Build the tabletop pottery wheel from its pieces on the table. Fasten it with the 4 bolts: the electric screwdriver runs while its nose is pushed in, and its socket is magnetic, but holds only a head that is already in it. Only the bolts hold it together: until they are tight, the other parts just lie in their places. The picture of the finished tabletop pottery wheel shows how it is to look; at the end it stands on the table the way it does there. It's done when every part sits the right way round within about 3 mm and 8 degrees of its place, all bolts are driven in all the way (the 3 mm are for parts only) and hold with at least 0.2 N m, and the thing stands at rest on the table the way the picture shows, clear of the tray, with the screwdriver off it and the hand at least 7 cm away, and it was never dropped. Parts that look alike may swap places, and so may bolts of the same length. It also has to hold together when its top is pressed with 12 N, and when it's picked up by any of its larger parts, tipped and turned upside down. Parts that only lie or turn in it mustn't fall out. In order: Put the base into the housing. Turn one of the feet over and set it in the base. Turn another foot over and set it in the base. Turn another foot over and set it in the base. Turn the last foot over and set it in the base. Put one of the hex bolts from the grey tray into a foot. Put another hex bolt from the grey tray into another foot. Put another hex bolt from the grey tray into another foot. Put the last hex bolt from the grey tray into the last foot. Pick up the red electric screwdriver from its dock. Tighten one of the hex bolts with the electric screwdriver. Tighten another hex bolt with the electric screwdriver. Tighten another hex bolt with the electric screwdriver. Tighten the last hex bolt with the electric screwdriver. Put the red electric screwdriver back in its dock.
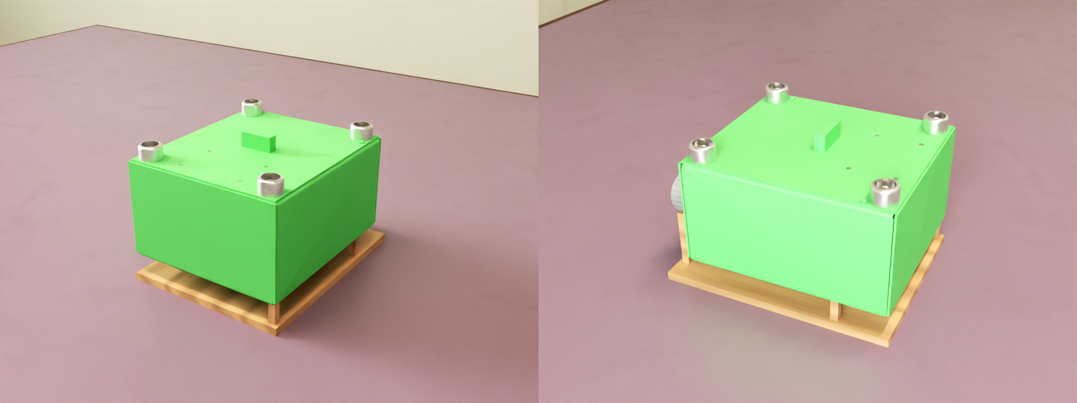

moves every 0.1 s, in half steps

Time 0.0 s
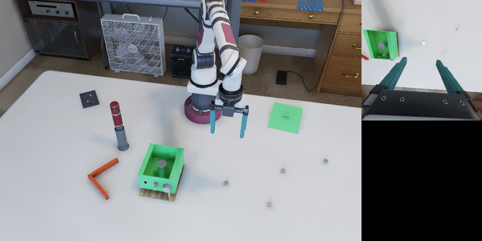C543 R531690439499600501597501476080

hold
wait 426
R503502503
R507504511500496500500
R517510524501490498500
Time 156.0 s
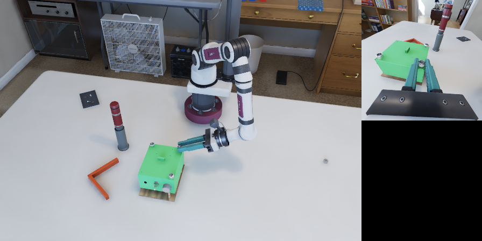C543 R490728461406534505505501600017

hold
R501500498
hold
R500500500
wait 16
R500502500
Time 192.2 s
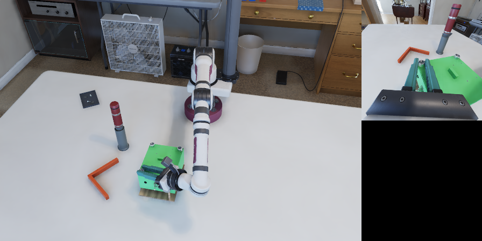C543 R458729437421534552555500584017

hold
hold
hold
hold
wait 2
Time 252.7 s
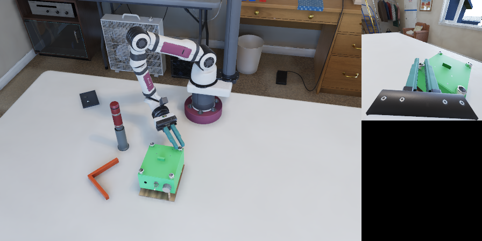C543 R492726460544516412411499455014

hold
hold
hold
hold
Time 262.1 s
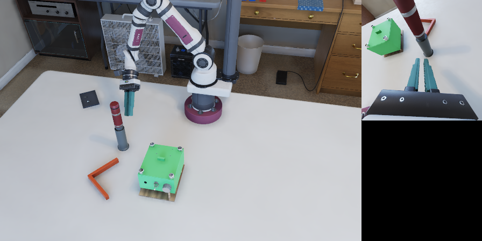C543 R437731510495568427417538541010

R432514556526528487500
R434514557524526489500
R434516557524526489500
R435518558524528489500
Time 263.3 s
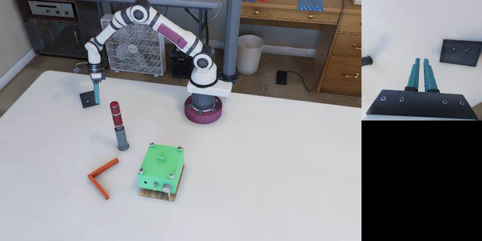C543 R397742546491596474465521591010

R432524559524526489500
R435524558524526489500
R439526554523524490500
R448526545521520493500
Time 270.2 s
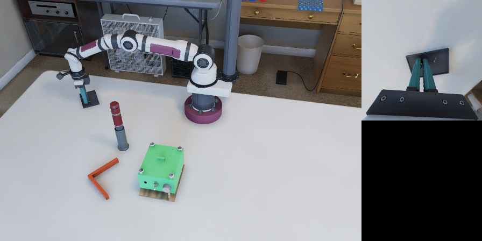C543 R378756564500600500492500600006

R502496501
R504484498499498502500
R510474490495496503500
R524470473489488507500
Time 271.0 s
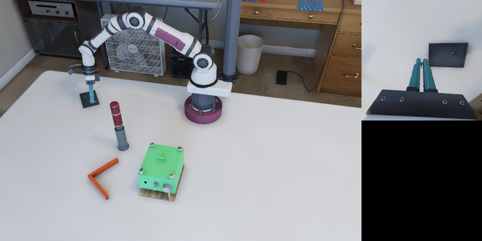C543 R390746551489598481471515595006

R564476449477474512500
R569474450477474512500
R569472450476472514500
R566472450476472514500
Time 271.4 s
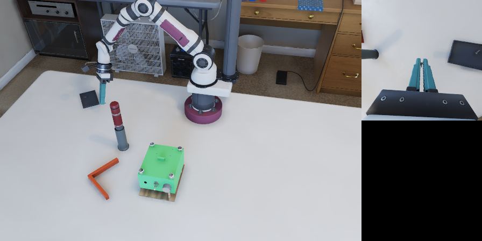C543 R405740540483591463451525584006

R564474449474474513500
R567476449474474513500
R569476450476472514500
R569478450476472514500
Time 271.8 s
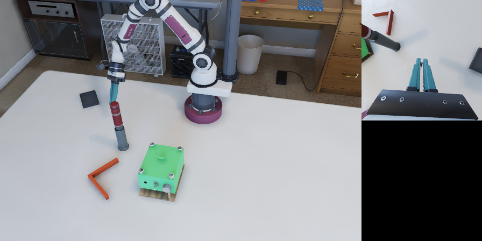C543 R417735531482583447436531570006

R566480450474472513500
R564480449474472513500
R564480446476472514500
R564482446476474514500
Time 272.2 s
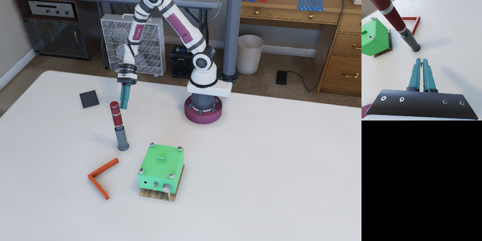C543 R431731520486571431420533551006

R562482445473474514500
R556484443473472514500
R555486441476472514500
R554482439476472514500
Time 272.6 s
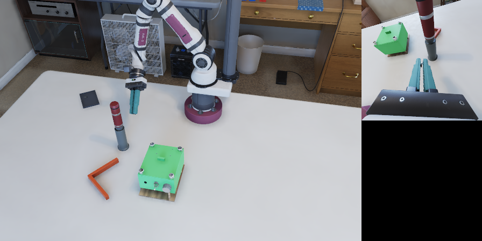C543 R446727507494554416408530526006

R553480437475472516500
R550482435475474516500
R548482431476474514500
R545484428476472514500
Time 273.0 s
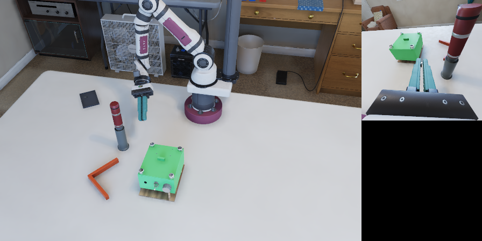C543 R456723492506540408402522503006

R539484429475472516500
R536486426475474516500
R532488425475476516500
R526492426476476514500
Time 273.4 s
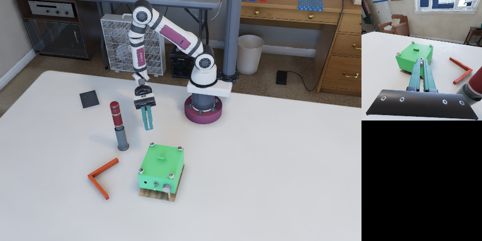C543 R464720476520525405402509482006

R520496434480480512500
R514504447485484509500
R507512462491490505500
R501518480495496503500
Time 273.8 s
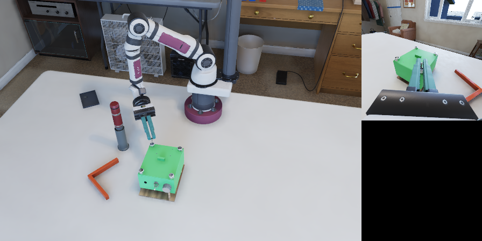C543 R466722466529518406404502471006

R498518493
R498514499
hold
R500502500
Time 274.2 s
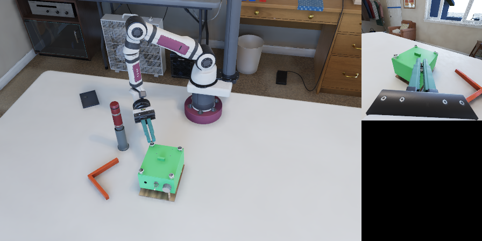C543 R466724466528517406404501472006

R501502498
hold
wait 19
R500502500
R500510500
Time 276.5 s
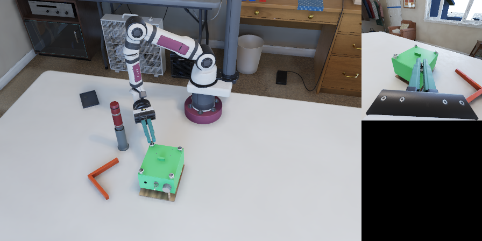C543 R466725466528517406404501472006

R500512500
hold
R502502501
hold
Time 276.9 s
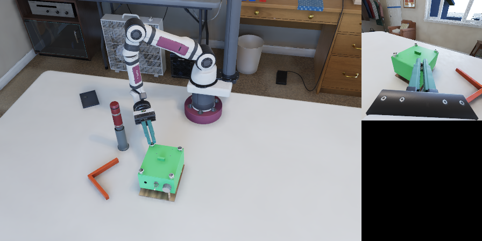C543 R466726466528517406404501472006

hold
hold
hold
hold
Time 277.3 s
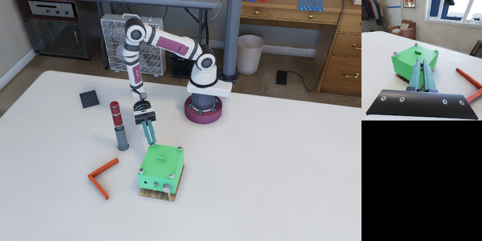C543 R466726466528517406404501472006

hold
hold
hold
R498500499
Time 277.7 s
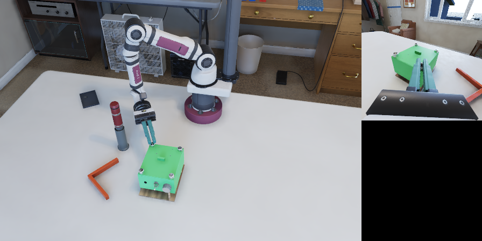C543 R466726466528517406404501472006

hold
hold
hold
hold
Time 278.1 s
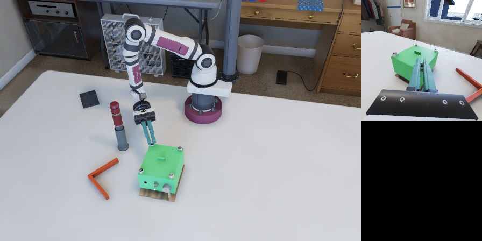C543 R466726466528517406404501472006

hold
hold
hold
hold
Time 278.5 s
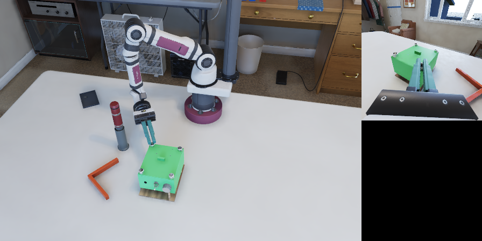C543 R466726466528517406404501472006

hold
R500502500500500500508
hold
R500500500
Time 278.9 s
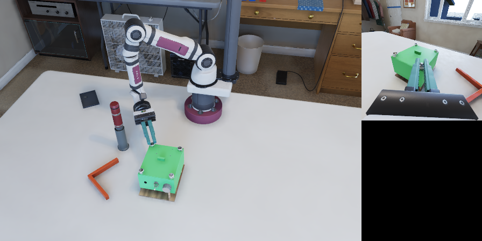C543 R466726466528517406404501472014

hold
hold
hold
hold
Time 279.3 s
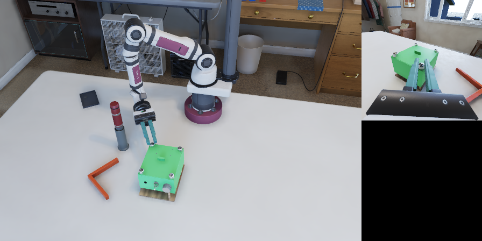C543 R466726466528517406404501472014

hold
hold
hold
hold
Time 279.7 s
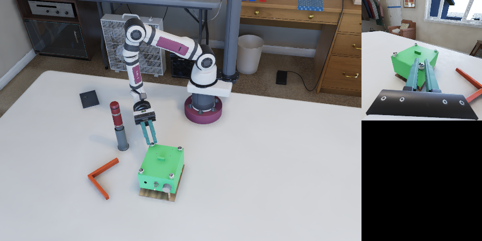C543 R466726466528517406404501472014

hold
hold
hold
hold
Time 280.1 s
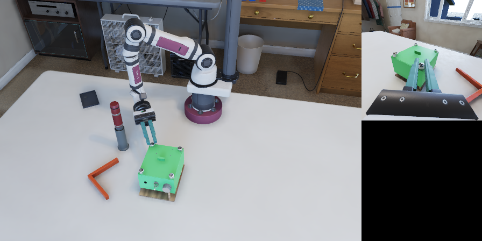C543 R466726466528517406404501472014

hold
hold
hold
hold
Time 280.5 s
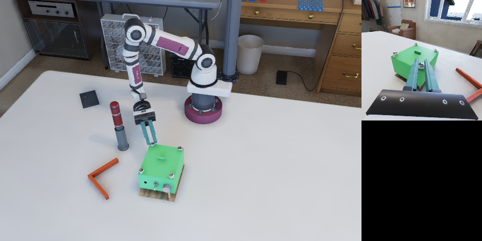C543 R466726466528517406404501472014

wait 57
R500490503
R498478509502498501500
R492478535507494508500
R484488564513490513500
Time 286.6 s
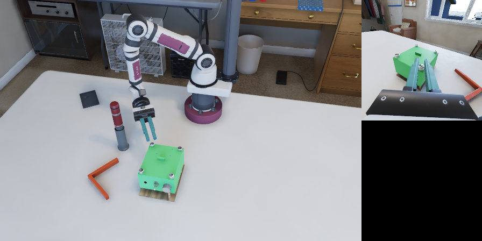C543 R466723468529519406404501471014

R475498585517486517500
R468506595519482521496
R458510600521480522500
R451514599522478523500
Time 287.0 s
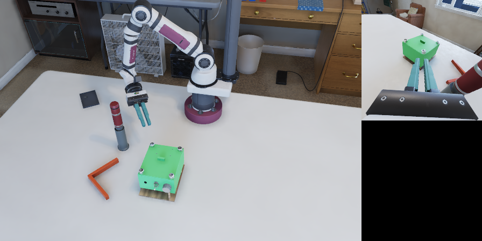C543 R459723489536537414409491458010

R446518595524478524500
R443520590524480524500
R437520585522480523500
R434518583524478524500
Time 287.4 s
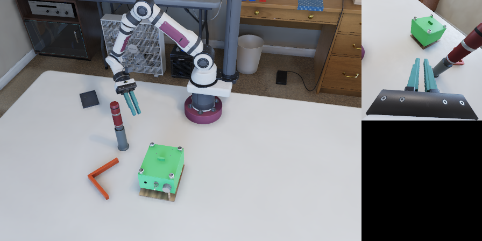C543 R447727509540556427419484443010

R430518577524478524500
R424520572524480524500
R420522571524482524500
R417522572523482526500
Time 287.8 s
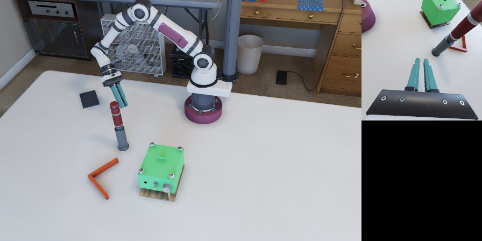C543 R433731523539572442430482431010

R415522570523480526500
R415520568523480526500
R415522565523480526500
R415524565524480524500
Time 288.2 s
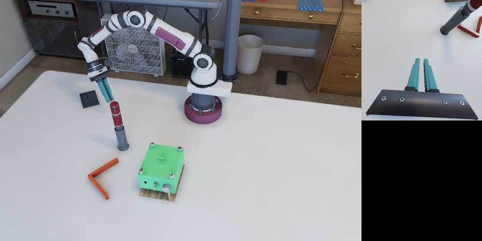C543 R413736539531587462447483417010

R415526568526482526500
R416530569524482527500
R419530569523480526500
R422526571523480526500
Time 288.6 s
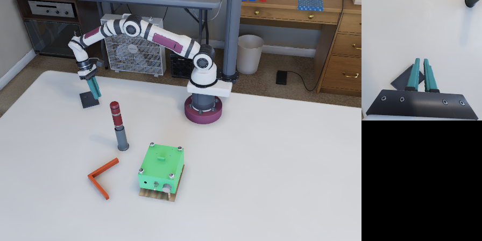C543 R396741554519596481462489408010

R426526569523482526500
R435530565521482525500
R446530557518484519500
R455530546513488516500
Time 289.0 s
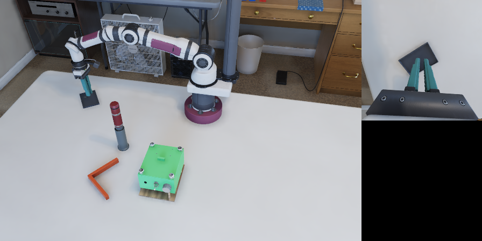C543 R382747568505600496475498403010

R471530530510494510500
R486528514505498507500
R495518503
hold
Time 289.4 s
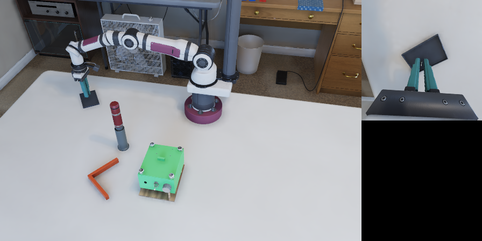C543 R379752572501600500477500403010

hold
hold
hold
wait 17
R499504502
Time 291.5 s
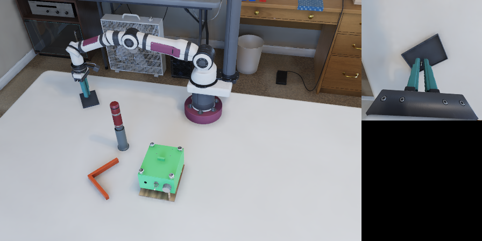C543 R379753572500600500478500403010

R497512500
R497516500
R499514502
R500510500
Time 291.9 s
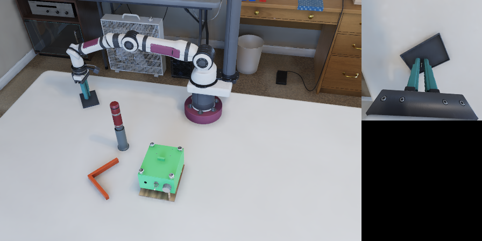C543 R378756572500600500478500403010

R500504500
hold
hold
R500500500500500500496
hold
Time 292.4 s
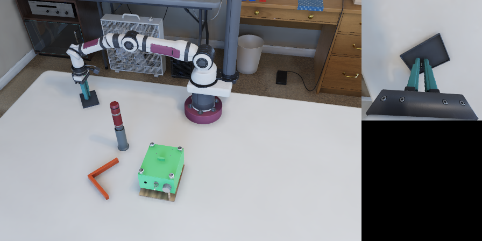C543 R378756572500600500478500403010

hold
R500500500500500500497
hold
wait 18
R498488499
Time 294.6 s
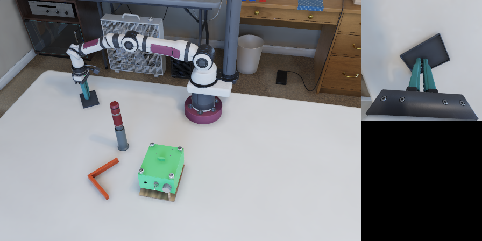C543 R378756572500600500478500403006

R499474494503498500500
R500466474508490499500
R498464452514482496500
R497468436519476495500
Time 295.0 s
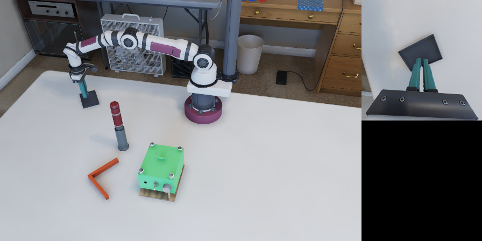C543 R378749566501600506485506401006

R499476428523472493500
R503482423523472493500
R506484423523472493500
R509484425522472495500
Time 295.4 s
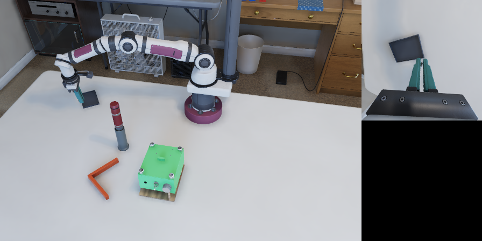C543 R378745552502598522503522402006

R510482426522472495500
R516482426523472493500
R521484422523470493500
R523486424523470493500
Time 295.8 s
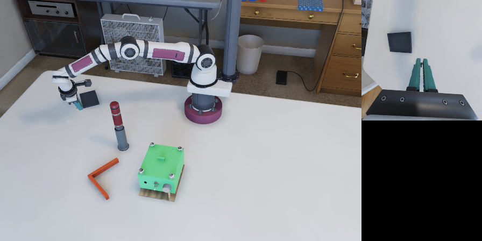C543 R381741536499592539525538411006

R522484425522472495500
R522484428522472495500
R522484428523472493500
R525486428523472493500
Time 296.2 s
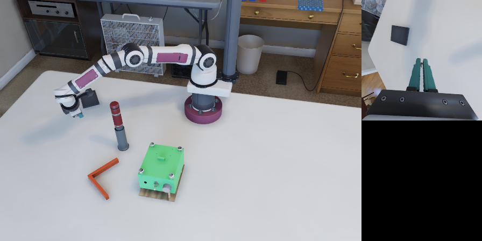C543 R385738520492584554544551426006

R530484427523472493500
R534482429522472495500
R535482431522472495500
R537482432523472493500
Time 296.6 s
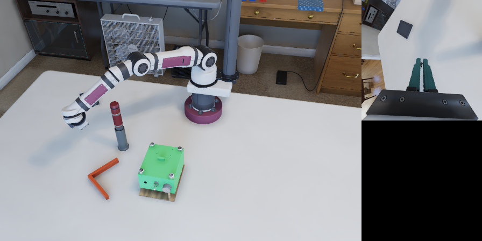C543 R393733503481573566562561450006

R538482430525472494500
R541482433525472494500
R543482434523472493500
R544482435522472495500
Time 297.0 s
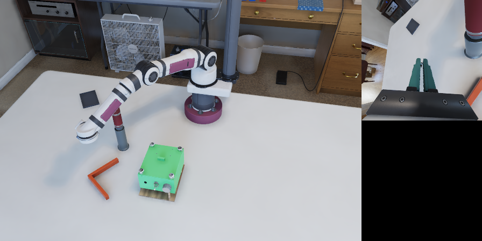C543 R402729488469561573573565477006

R546482437522472495500
R548484441523472493500
R549486442525474494500
R554484443525474494500
